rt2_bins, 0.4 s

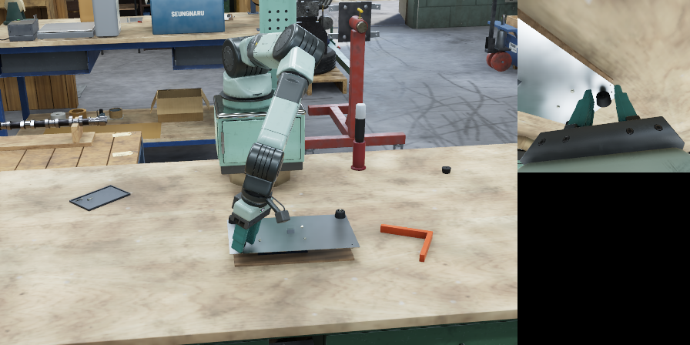R 541 -93 61, -18 -22 -96, 77 -63 0, 38. Camera 2013 -197 838, -92 9 -38, 10 99 -2

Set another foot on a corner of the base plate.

0 126 128 125 128 128 117 152
